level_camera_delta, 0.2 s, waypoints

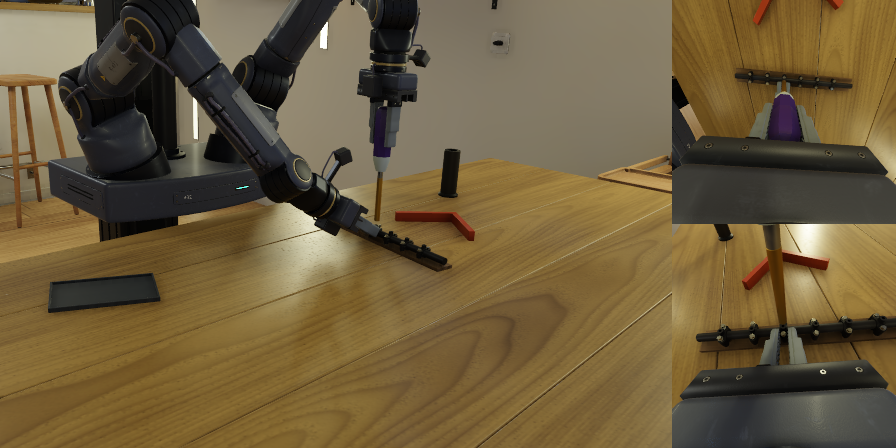R 81 373 1166, 68 53 51, 60 0 -80, 11. L 95 202 1175, -1 100 0, 60 1 -80, 31. Base. Camera 397, 1 30 95, 100 -5 0

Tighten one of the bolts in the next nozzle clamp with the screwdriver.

R500502501500500501497 L504500503500500500469 B500500500
